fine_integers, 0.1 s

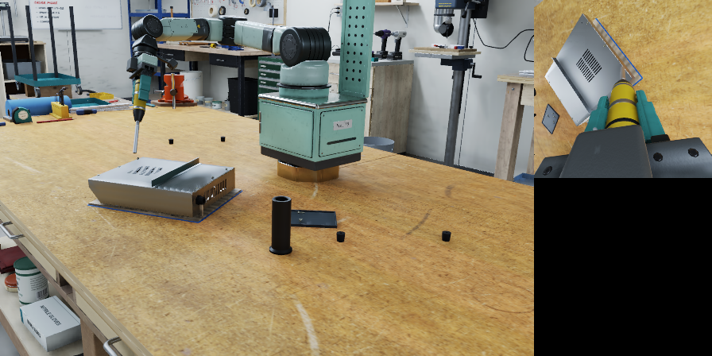R 403 -298 989, 34 38 -86, 1 -92 -40, 36. Camera 1094 1133 1217, -61 -74 -29, -78 63 1
40304,-29812,98920,-26953,907,-4754,3559

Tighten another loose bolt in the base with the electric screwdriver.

40266,-29862,98833,-26956,917,-4732,2586
